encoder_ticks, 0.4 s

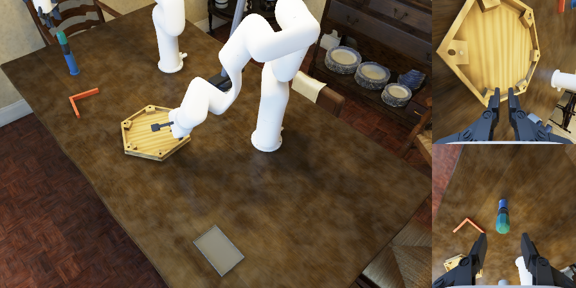R joints -7 -1 -27 108 0 72 18, 451 -603 285, 1 0 -100, -80 -60 0, 56. L joints 46 -11 -23 156 59 37 -47, 352 106 107, -5 -61 -79, -33 -74 59, 13. Camera 828 887 1084, -42 -48 -77, -75 66 0
1963,2039,1738,3280,2044,2869,2257,56,2575,1924,1784,3818,2723,2474,1514,13

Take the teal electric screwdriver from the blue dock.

1963,2040,1738,3280,2044,2869,2256,56,2599,1962,1743,3809,2853,2487,1016,16
